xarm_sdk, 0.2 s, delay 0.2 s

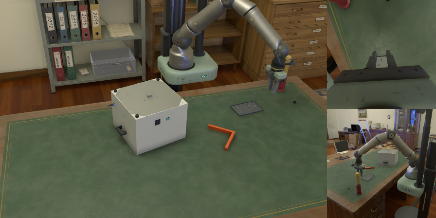R 487 344 95, -1 0 -100, 100 8 -1, 28. Base. Camera 1849 -665 1065, -78 24 -57, 28 96 2
arm.set_servo_cartesian([487.0, 344.4, 94.8, -179.5, 0.2, 94.8])
arm.set_gripper_position(214)
base.move(0.0, 0.0, 0.0)

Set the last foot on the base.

arm.set_servo_cartesian([499.7, 438.1, 71.4, -180.0, -0.2, 94.9])
